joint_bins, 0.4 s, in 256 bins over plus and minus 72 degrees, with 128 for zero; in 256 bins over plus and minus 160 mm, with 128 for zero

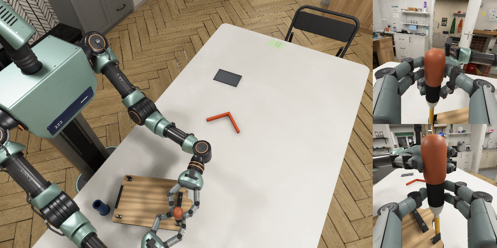R joints 43 11 45 97 -87 0, 665 -116 206, 19 98 -2, 98 -19 -2, 22, tips 0 -19 144, 12 21 147, -12 21 146. L joints 45 -11 49 81 -74 7, 667 -103 254, 16 -99 0, -99 -16 4, 27, tips 0 22 144, 12 -23 146, -12 -23 146. Torso joints 671. Base. Camera 833 -250 1088, -32 46 -83, 86 51 -5

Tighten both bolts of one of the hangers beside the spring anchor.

128 128 128 128 128 128 16 128 128 128 128 128 127 128 128 128 128 128 128 128 128 128 25 128 128 128 128 128 128 128 128 128 128 128 128 128
